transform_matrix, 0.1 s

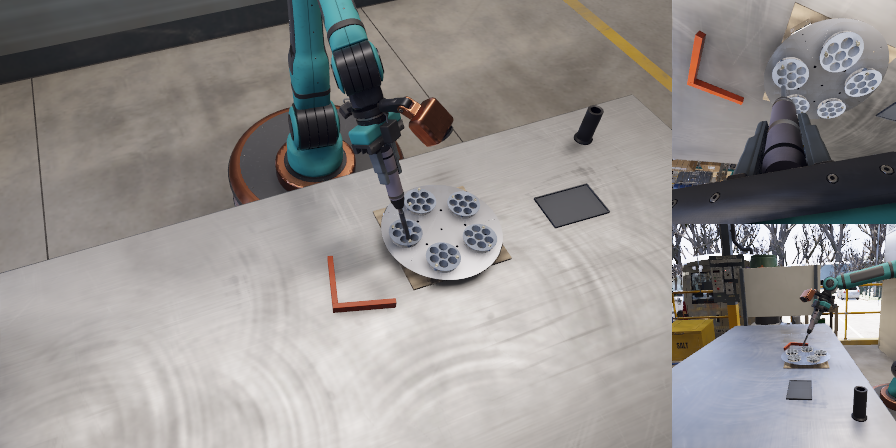R 569 184 199, 34 32 -88, -79 61 -9, 32. Base. Camera 1384 87 1046, -63 -1 -78, -2 100 0
matrix: -0.511 -0.788 0.343 0.569 -0.726 0.610 0.318 0.184 -0.460 -0.086 -0.884 0.199; gripper: 0.032
base: 0.000 0.000 0.000

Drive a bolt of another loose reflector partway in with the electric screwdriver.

matrix: -0.520 -0.790 0.327 0.568 -0.734 0.608 0.302 0.183 -0.437 -0.083 -0.896 0.209; gripper: 0.001
